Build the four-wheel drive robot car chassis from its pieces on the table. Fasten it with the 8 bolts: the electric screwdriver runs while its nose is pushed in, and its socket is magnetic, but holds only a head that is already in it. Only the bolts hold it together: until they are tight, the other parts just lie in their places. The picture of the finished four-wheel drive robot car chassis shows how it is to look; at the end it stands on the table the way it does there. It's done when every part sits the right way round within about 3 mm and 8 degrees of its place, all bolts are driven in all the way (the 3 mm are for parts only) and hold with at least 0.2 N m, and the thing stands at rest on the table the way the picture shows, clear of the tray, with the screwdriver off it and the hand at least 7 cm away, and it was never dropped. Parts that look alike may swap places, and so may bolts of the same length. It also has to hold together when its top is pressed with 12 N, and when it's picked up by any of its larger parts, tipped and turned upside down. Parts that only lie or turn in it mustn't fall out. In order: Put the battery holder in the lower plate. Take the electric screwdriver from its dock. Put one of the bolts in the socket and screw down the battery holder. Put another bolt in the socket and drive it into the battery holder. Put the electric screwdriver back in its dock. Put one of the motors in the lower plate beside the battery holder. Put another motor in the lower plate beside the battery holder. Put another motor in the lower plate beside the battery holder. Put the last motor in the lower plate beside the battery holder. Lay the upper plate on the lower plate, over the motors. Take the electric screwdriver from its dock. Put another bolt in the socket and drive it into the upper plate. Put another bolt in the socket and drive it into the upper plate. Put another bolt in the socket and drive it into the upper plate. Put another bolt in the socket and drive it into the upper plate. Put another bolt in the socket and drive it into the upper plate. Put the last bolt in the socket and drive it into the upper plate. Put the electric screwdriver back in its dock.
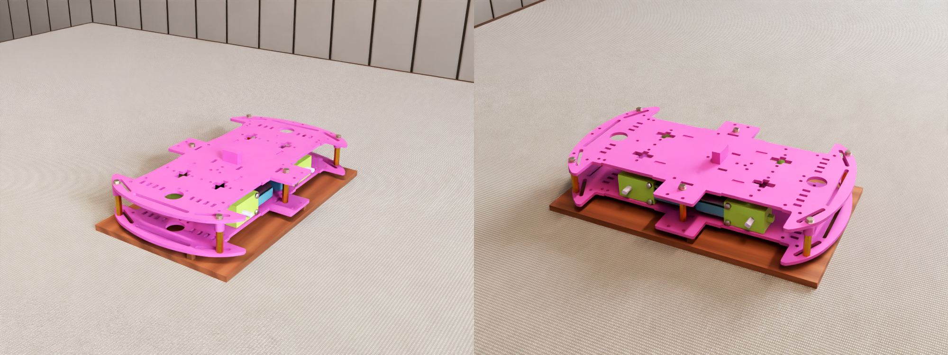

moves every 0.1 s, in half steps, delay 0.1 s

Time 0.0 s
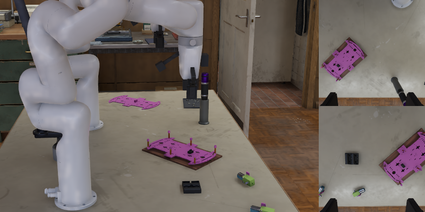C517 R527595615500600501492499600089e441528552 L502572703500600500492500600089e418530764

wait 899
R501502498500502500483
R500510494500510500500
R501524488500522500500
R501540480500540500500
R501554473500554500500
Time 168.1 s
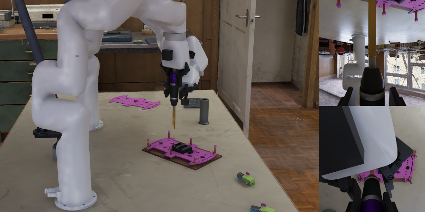C517 R517603677499600499575500434032e453529594 L517612678459526412591500458050e459536717

L520490541
L517490538
L514492526
L509496519
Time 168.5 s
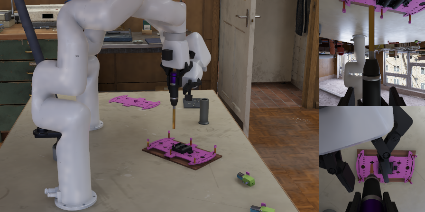C517 R517603677499600499575500434032e453529594 L521610686459526412591500458050e462537718

L502498509
hold
hold
hold
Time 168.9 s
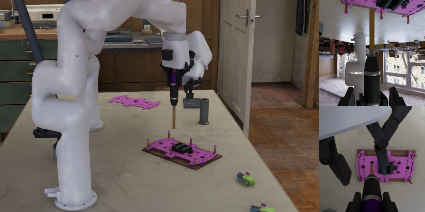C517 R517603677499600499575500434032e453529594 L521609688459526412591500458050e463538719

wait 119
L500500500501500498460
L497502510
L494502521503500497500
L490504547508502492500e490492506
L482508568514504487500
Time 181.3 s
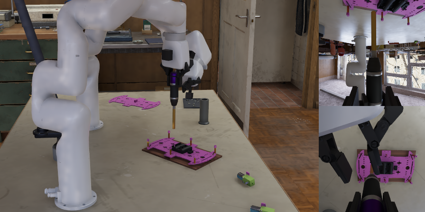C517 R517603677499600499575500434032e453529594 L520610691460528413591499458030e462537720

L478512585516506486500
L478512591519506484500
L480514598519506482500
L482518599519508482500e490492514
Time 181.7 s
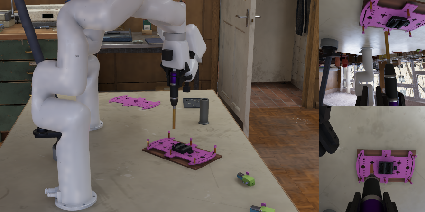C517 R517603677499600499575500434032e453529594 L515613713461546420588493454010e457533725

L484520593521510485500
L488520594521510483500
L495522596521510483500
L500522595521510485500e512504503
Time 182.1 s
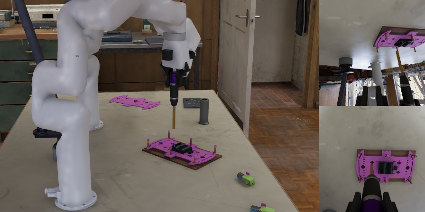C517 R517603677499600499575500434032e453529594 L512617731463560429585490448010e457532728

L504524594521510485500
L505524599521510483500
L508526597521510485500
L515526593521510485500e525514498
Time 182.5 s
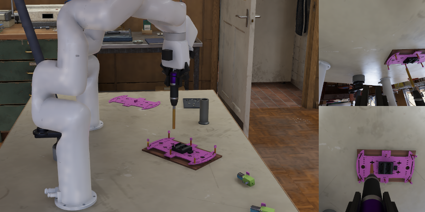C517 R517603677499600499575500434032e453529594 L513622753467574441579488440010e460534729

L522530589523510485500
L532534591523510485500
L540538585520510487500
L548540579518510486500
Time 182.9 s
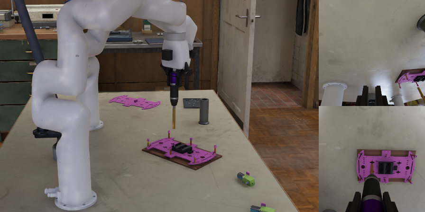C517 R517603677499600499575500434032e453529594 L519629773471585456573490432010e469539730

L550538575518510486500e546536506
L552536576520510487500
L555536574520510489500
L552536576520508489500
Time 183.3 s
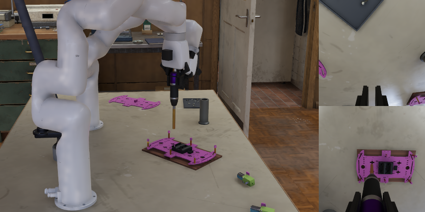C517 R517603677499600499575500434032e453529594 L530637790476593471567493426010e479548733

L550542571520508489500
L550546569518510488500
L538552551513508491500
L521556528510504494500e524534502
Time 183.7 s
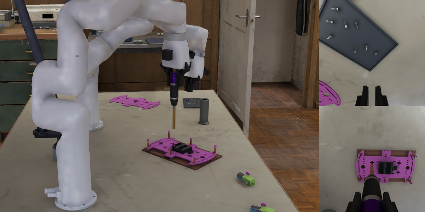C517 R517603677499600499575500434032e453529594 L540646806482597484561499421010e486556738

L512546511
L503532503
L501514502
hold
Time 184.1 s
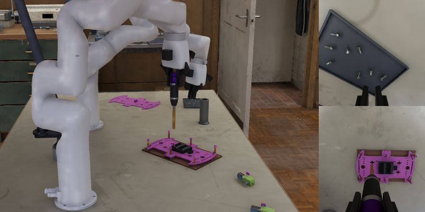C517 R517603677499600499575500434032e453529594 L542654809483598488560500420010e489560738

hold
hold
hold
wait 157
L498506499500502500500
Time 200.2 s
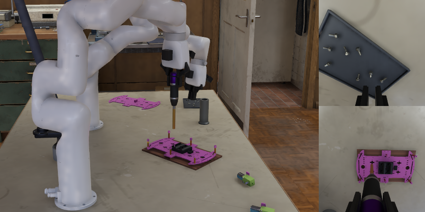C517 R517603677499600499575500434032e453529594 L542655808483598488560500420010e489560737

L498514499500504500500
L496522499500506500500
L498526501500508500500
L499522504
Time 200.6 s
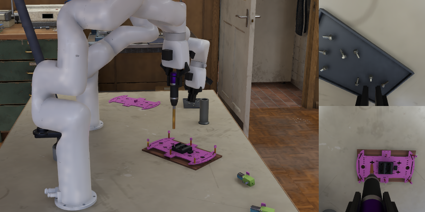C517 R517603677499600499575500434032e453529594 L542659808483598488557500418010e490561738

L502516501
L502510501
L499510498
hold
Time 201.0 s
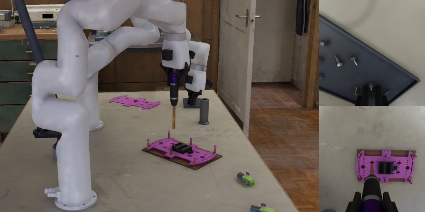C517 R517603677499600499575500434032e453529594 L542662808483598488556500417010e490562738

hold
L499504498500500500495
L499504498500500500495
L499504498500500500495
L499504498500500500491
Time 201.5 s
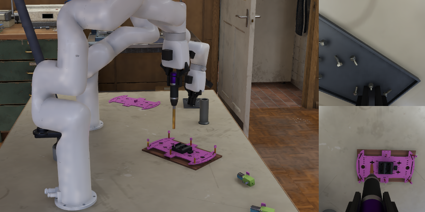C517 R517603677499600499575500434032e453529594 L542662808483598489556500417002e490562738

L498504499
hold
hold
hold
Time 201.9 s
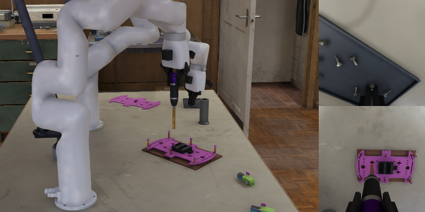C517 R517603677499600499575500434032e453529594 L542662808484598489556500417002e490562738

hold
hold
hold
hold
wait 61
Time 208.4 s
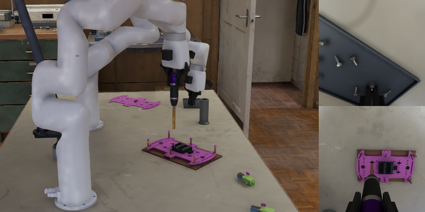C517 R517603677499600499575500434032e453529594 L542662808484598489556500417002e490562738

hold
hold
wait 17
R504496501500502500500 L498500499
R509494504500506500500 L499488498
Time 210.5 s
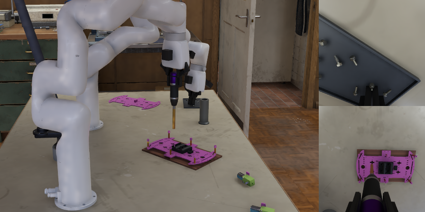C517 R517602677499600499575500434032e453529594 L542662808483598489556500417002e490562738

R520490511500512500500 L496472493496504499500
R534482521501518498500 L489452480491512494500
R546474529501524498500e520520542 L475450462486518490500e465450483
R552470532502528499500 L464464439479528486500
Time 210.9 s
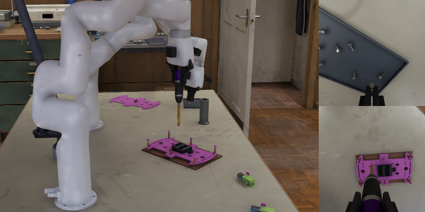C517 R524599682500600499565500424032e456532600 L539653804487598484549493413002e485554736

R551474534502528501500 L454478422474534483500
R546478529502524499500 L448480422474536481500
R534486519501518498500 L448482422475536479500
R523490514501512498500 L449482420475536477500
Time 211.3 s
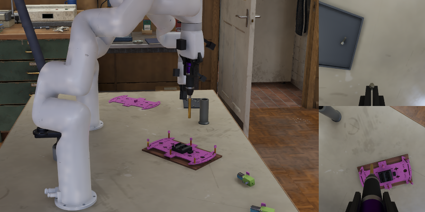C517 R534594688500600500551500414032e463539609 L528649787495595468521470407002e470540734

R513496507500506500500 L451484421476534473500
R508496502 L460486417477534471500
L463488414478536467500
L472490410478536465500
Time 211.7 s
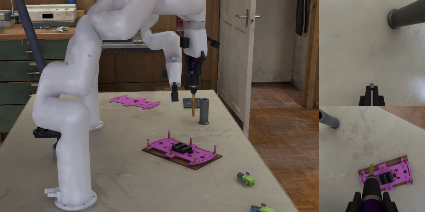C517 R535594689500600500548500412032e464540610 L519646768505588452487453413002e452530739

L480492412479534463500
L491492409479532461500
L500494405480532459500
L510500406482530458500
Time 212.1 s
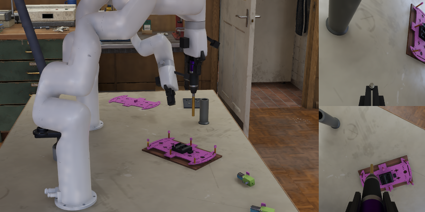C517 R535594689500600500548500412032e464540610 L516644748515576437452450428002e441527742

L516504407485528457500
L522508409485526457500
L527510414486524457500
L531510415486522457500e547512465
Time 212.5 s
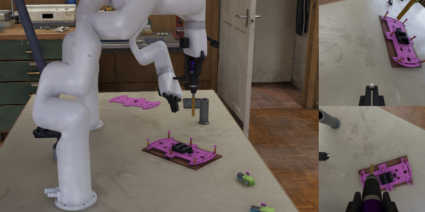C517 R535594689500600500548500412032e464540610 L521646728523562425424464446002e446528739

L531510415487520455500
L533510416487516453500
L534510420490512458500
L533510422493510463500
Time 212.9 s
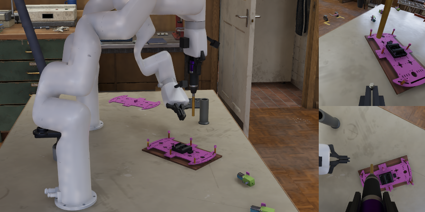C517 R535594689500600500548500412032e464540610 L529648707531545416408491461002e456532731

L533508428495508472500
L528508439496504484500
L523506452498500493500
L513502466
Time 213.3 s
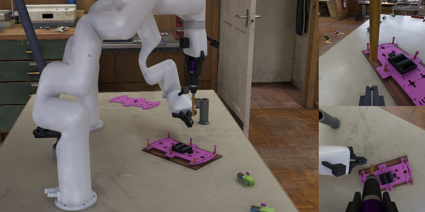C517 R535594689500600500548500412032e464540610 L534649695533540414407500464002e461535726

L507500481
L503500495
hold
hold
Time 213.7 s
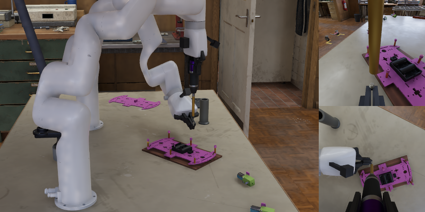C517 R535594689500600500548500412032e464540610 L535649693533540415407500464002e461535725

L500500500
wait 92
R502506501
R504516501
R504526501499500502500
R501526502
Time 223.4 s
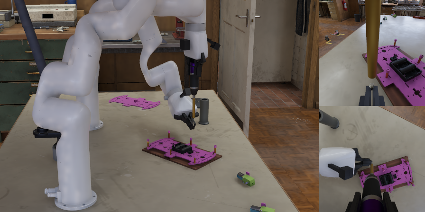C517 R536598689499600500548501412032e464540611 L535649693533540415407500464002e461535725

R502520501
R500512500500500500500
R500506500
R500504500500498500500
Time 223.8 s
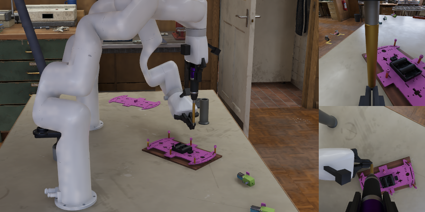C517 R536601689499600500548501412032e464541611 L535650693533540415407500464002e461535725

R502502501500468500500
R502500501500428500500
R500500500500408500500
R498500501500410500500
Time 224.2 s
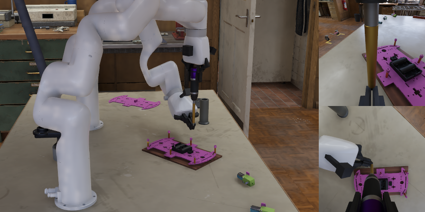C517 R536601689499600500582501443032e466541610 L535650693533540415407500464002e461535725

R498498501500464500500
R498496499500530500500
R501498498500574500500
R501498496500592500500e489502510
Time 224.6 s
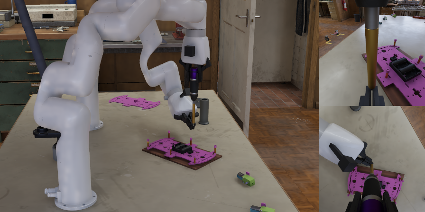C517 R536601689499600500569501428032e466540610 L535649693533540415407500464002e461535725

R502498499500600500500
R502498501498598499500
R499498502498600499500
R500498500500596500500
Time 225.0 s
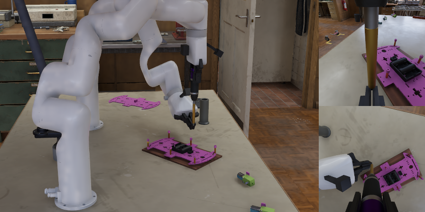C517 R536601689499600500509500400032e464541612 L535649693533540415407500464002e461535725

R500498500500560500500
R498498499500516500500
R498498499500470500500
R498498499500434500500
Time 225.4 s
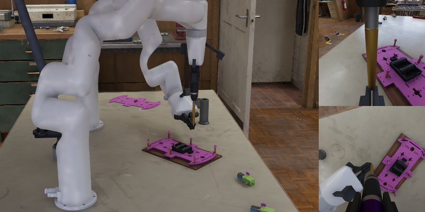C517 R536601689499600500501500400032e463541612 L535649693533540415407500464002e461535725

R500500500499418502500
R500500500499418502500
R500500500499444502500
R500500500500478500500
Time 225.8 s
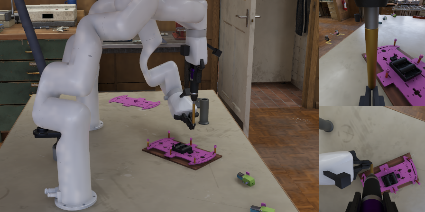C517 R536601689499600500548500412032e465541611 L535650693533540415407500464002e461535725

hold
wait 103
L500500500500500500514
L500500500500500500506
hold
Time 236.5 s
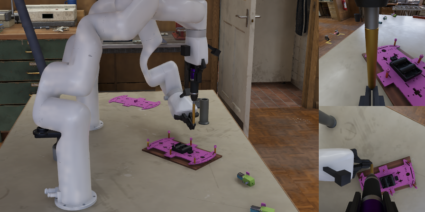C517 R536602689499600500548500412032e465541611 L535650693533540415407500464005e461535725

hold
R500492500
R502480501
R499470498502492501500
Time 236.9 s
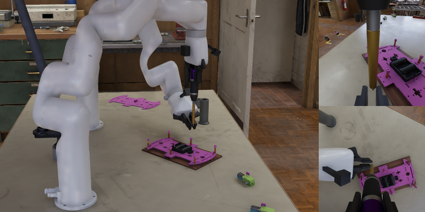C517 R536600689499600500548500412032e465541611 L535649693533540415407500464012e461535725

R488468484502474499500
R477476471503456497500
R468490463505442495500
R466508458503436495500 L500500500500500500488
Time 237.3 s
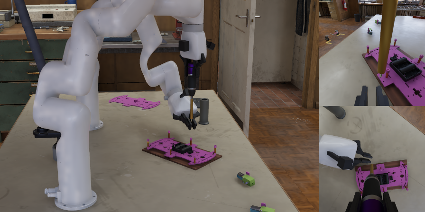C517 R531596682502600503576501436032e460534603 L535650693533540415407500464012e461535725

R464512455502436492500
R464508455502436492500 L497500503
R464508455502436492500 L493500513
R462514455502436494500 L490494514502504501500
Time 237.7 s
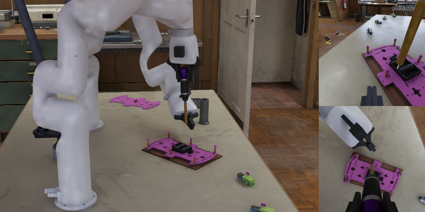C517 R523600672506600506598496480032e452528589 L534650694533540415407500464000e461535725

R462510455500434492500 L487474493504520499500
R466508456500436492500 L490452466506534500500
R464510455498436491500 L492442442508544502500
R468514458498442491500 L493448424508550502500e494500482
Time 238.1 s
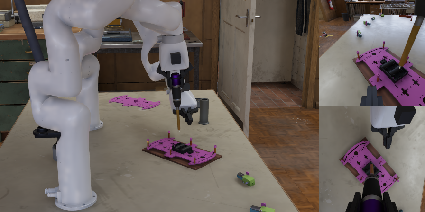C517 R516602663509599509597489524032e444525576 L532641688514544411401501485000e457532727

R474528473500454492500 L493470409506556500500
R486542484499470496500e497500479 L493500409504560501500
R496536493499486498500 L493526416499558502500
R502518499 L497542427498548501500
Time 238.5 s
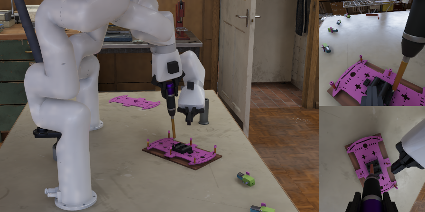C517 R512609659511599512587485547032e442525571 L530640668475546415404501528000e466540717

R502508501 L498554452498532501500
L497550470498520501500
L501540488
R500498500 L501522496500502500500
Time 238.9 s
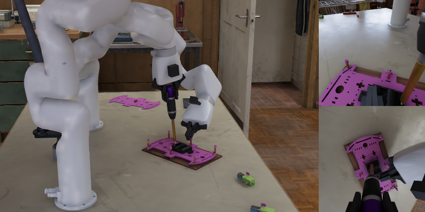C517 R513611659511599511587485547032e442525571 L530651661460545420411500545000e476551711

L501510502
hold
hold
hold
hold
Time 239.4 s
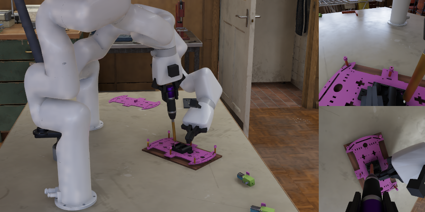C517 R513611659511599511587485547032e442525571 L530651661460545420410500545000e476551711

hold
hold
hold
hold
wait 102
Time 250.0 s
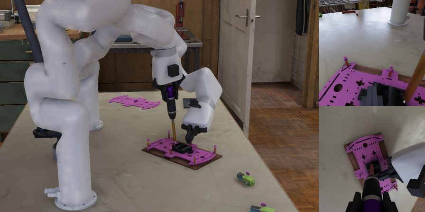C517 R513611659511599511587485547032e442525571 L530651661460545420410500545000e476551711

hold
hold
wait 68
R502506501 L502504501
R503512503 L502508501e503508490
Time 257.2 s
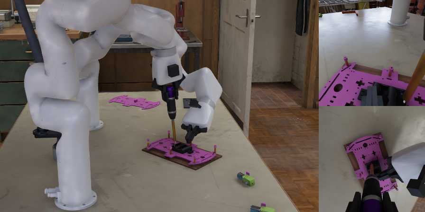C517 R513611660511599512587485547032e442525571 L530652661460545420410500545000e476551711

R504516501 L500512500500502500500
R505512503 L499512498
R504510501 L498510501
R500508500 L499506502
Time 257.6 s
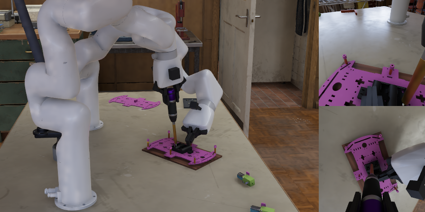C517 R514614660511599511587485547032e443525573 L530654661459545421411500545000e477553710

hold
R498502499
R498502499
hold
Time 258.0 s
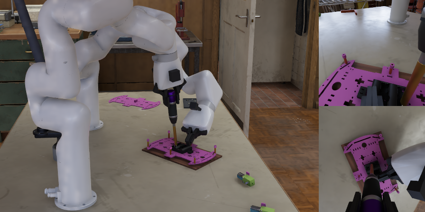C517 R514615660511599511587485546032e443525573 L530654661460545420411500545000e477553710

R498502499
hold
R498502499
R499502498
hold
